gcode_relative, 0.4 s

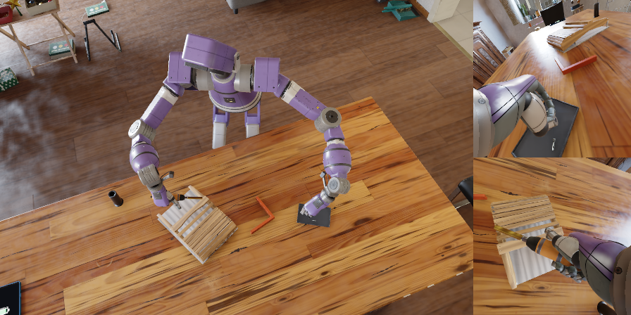R 537 -204 921, -55 7 -83, 83 8 -55, 0, tips 66 96 79, 21 31 75, 5 28 62, -11 27 54. L 497 401 796, -15 -15 -98, -71 71 0, 0, tips 17 -40 106, 19 -52 108, 7 -45 63, -10 -43 56. Base. Camera 1234 278 2397, -52 -12 -84, -12 99 -7

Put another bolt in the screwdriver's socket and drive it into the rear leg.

T2 G91 G1 X0.0 Y0.0 Z0.0 A0.0 B0.0 C0.0 S0.2
M100 (base) -4.0 17.4 -3.3
